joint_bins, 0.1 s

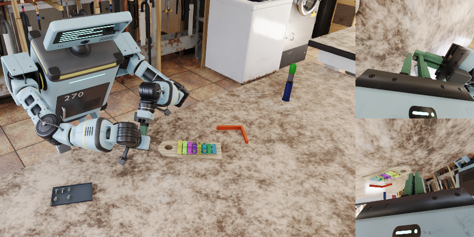R joints 107 4 -58 51 -80 100 97, 567 24 119, -43 50 -75, -76 -65 0, 4. L joints 93 26 -51 110 59 -86 108, 554 40 134, 37 -45 -81, 54 -60 58, 16. Torso joints 323. Base. Camera 1482 -535 915, -66 54 -53, 62 78 3

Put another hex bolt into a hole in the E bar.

128 128 128 128 128 128 128 0 128 128 128 128 129 128 128 0 128 128 128 128
